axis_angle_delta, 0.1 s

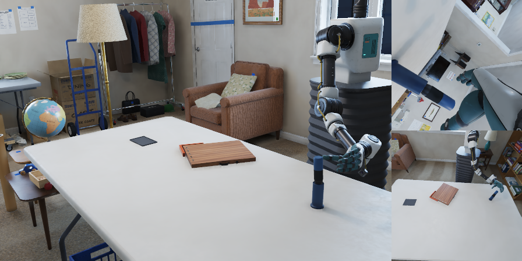R 479 -524 164, -23 -97 0, 97 -23 3, 96, tips 15 -12 123, 21 103 125, 4 106 126, -12 107 122, -28 103 103. Base. Camera 1509 -1410 692, -90 33 -29, 36 93 -4

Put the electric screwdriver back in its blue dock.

position: 0.1 0.3 0.0; thumb: 0.0 0.0 0.1; index: 0.0 0.0 0.0; middle: 0.0 0.0 0.0; ring: 0.0 -0.1 0.1; little: 0.0 0.1 0.0
base: 0.0 0.0 0.0
